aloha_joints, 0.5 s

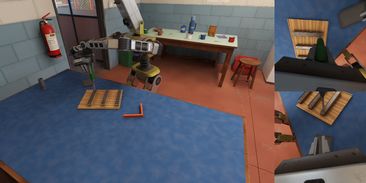R joints 43 67 -43 98 -69 79 -69, 422 -259 127, 0 65 -76, 100 0 0, 12. L joints 108 -3 -103 66 -68 85 10, 465 -69 209, 0 1 -100, -83 -56 0, 28. Torso joints 358. Base. Camera 977 959 734, -59 -60 -55, -71 70 -1
[1.879, -0.056, -1.801, 1.157, -1.186, 1.480, 0.183, 0.25, 0.759, 1.167, -0.757, 1.717, -1.207, 1.375, -1.197, 0.11, 0.358, 0.000, 0.000, 0.000]

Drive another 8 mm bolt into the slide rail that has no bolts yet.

[1.881, -0.059, -1.799, 1.158, -1.189, 1.479, 0.189, 0.00, 0.758, 1.168, -0.757, 1.719, -1.207, 1.375, -1.196, 0.11, 0.358, 0.000, 0.000, 0.000]
